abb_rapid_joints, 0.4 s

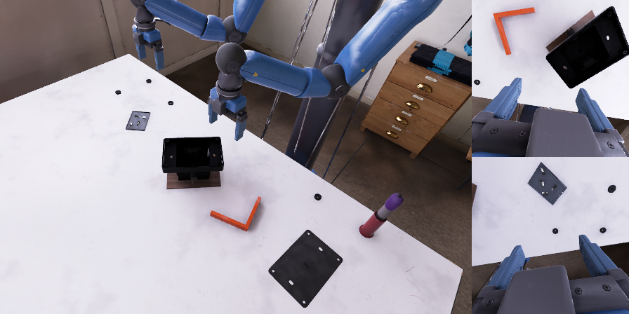R joints 44 14 101 0 -115 -44, 389 -514 249, 0 1 -100, 0 -100 -1, 94. L joints -37 21 91 0 -111 37, 457 -73 251, 0 1 -100, 0 -100 -1, 94. Torso joints 816. Base. Camera 950 324 835, -54 -38 -75, -65 75 9
T_ROB_R: MoveAbsJ [43.9,13.8,100.7,0.0,-114.5,-43.9], vmax, fine, tool0;
T_ROB_R: g_MoveTo 94.0;
T_ROB_L: MoveAbsJ [-37.4,20.8,90.5,0.0,-111.4,37.4], vmax, fine, tool0;
T_ROB_L: g_MoveTo 94.0;
Set_torso [816.2];
Set_base [0.0,0.0,0.0];

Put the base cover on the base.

T_ROB_R: MoveAbsJ [43.8,13.3,101.8,-0.1,-114.9,-43.8], vmax, fine, tool0;
T_ROB_L: MoveAbsJ [-37.2,20.2,91.6,0.1,-111.6,37.2], vmax, fine, tool0;
Set_base [13.4,-22.4,-0.1];
